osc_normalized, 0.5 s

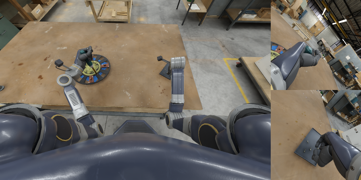R 530 -261 784, 0 0 -100, 86 -51 0, 1, tips 17 35 106, 19 58 108, 6 43 74, -10 40 66, -21 39 60. L 543 240 969, 51 -86 1, -86 -51 -9, 0, tips 34 -65 102, 20 -40 66, 5 -39 66, -9 -33 62, -22 -32 59. Base. Head 0 64. Camera 96 0 1350, 44 0 -90, 0 -100 0

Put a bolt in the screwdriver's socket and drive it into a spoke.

[0.000, 0.000, 0.000, 0.000, 0.000, 0.000, 0.99, 0.000, 0.000, 0.000, 0.000, 0.000, 0.000, 0.000, 0.000, 0.000, 0.000, 0.000, 0.000, 0.000, 0.000, 0.000, 0.002, 0.002, -0.001, 0.000, 0.000, 0.000, 1.00, 0.006, -0.006, -0.008, 0.000, 0.000, 0.000, 0.000, 0.000, 0.000, 0.000, 0.000, 0.000, 0.000, 0.000, 0.000, 0.000, 0.000, 0.000, 0.000, 0.000]
